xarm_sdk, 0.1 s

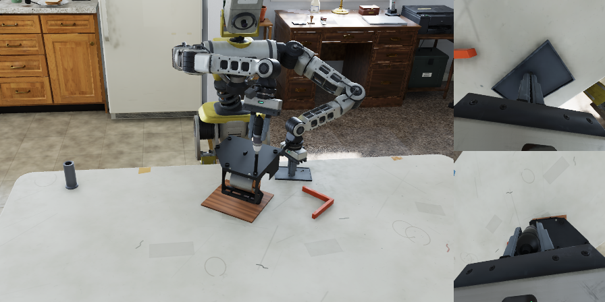R 595 -42 340, 27 -17 -95, -54 -84 0, 30. L 325 180 15, -1 3 -100, -91 -41 0, 2. Base. Camera 1886 -377 1037, -85 16 -49, 17 99 3
right.set_servo_cartesian([595.1, -42.5, 339.7, 180.0, -18.6, -32.5])
right.set_gripper_position(233)
left.set_servo_cartesian([324.9, 180.0, 15.3, -179.9, 2.0, -66.0])
left.set_gripper_position(13)
base.move(0.0, 0.0, 0.0)

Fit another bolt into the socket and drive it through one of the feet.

right.set_servo_cartesian([594.2, -41.1, 338.7, 180.0, -18.8, -32.5])
right.set_gripper_position(0)
left.set_servo_cartesian([324.9, 180.2, 14.3, -180.0, 2.0, -66.0])
left.set_gripper_position(2)
